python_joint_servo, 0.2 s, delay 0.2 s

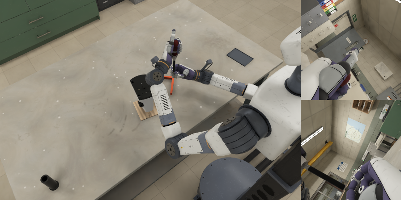R joints 19 3 -27 75 134 -39 -18, 561 81 226, -15 92 36, 99 12 11, 0, tips 18 40 106, 19 53 107, 6 44 68, -10 42 61, -21 40 55. L joints 29 14 -12 102 103 -55 36, 535 23 421, -35 -92 18, -94 33 -13, 0, tips 68 -94 79, 22 -39 77, 5 -36 73, -11 -34 69, -29 -44 74. Torso joints 723. Base. Camera -69 624 1165, 49 -31 -81, -59 -80 -6
right.servo_j([0.326, 0.060, -0.468, 1.314, 2.340, -0.688, -0.317])
right.gripper.move(0.000)
right.move_thumb(0.018, 0.040, 0.106)
right.move_index(0.019, 0.053, 0.107)
right.move_middle(0.006, 0.044, 0.068)
right.move_ring(-0.010, 0.042, 0.061)
right.move_little(-0.021, 0.040, 0.055)
left.servo_j([0.505, 0.252, -0.202, 1.773, 1.789, -0.958, 0.621])
left.gripper.move(0.000)
left.move_thumb(0.068, -0.094, 0.079)
left.move_index(0.022, -0.039, 0.077)
left.move_middle(0.005, -0.036, 0.073)
left.move_ring(-0.011, -0.034, 0.069)
left.move_little(-0.029, -0.044, 0.074)
torso.move(0.723)
base.move(0.000, 0.000, 0.000)

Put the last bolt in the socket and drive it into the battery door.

right.servo_j([0.334, 0.026, -0.437, 1.264, 2.374, -0.766, -0.358])
right.move_thumb(0.018, 0.041, 0.105)
right.move_index(0.019, 0.051, 0.105)
right.move_little(-0.022, 0.040, 0.054)
left.servo_j([0.507, 0.254, -0.203, 1.775, 1.787, -0.958, 0.623])
left.move_thumb(0.064, -0.096, 0.080)
left.move_index(0.022, -0.038, 0.073)
left.move_middle(0.005, -0.038, 0.067)
left.move_ring(-0.011, -0.035, 0.065)
left.move_little(-0.029, -0.044, 0.072)
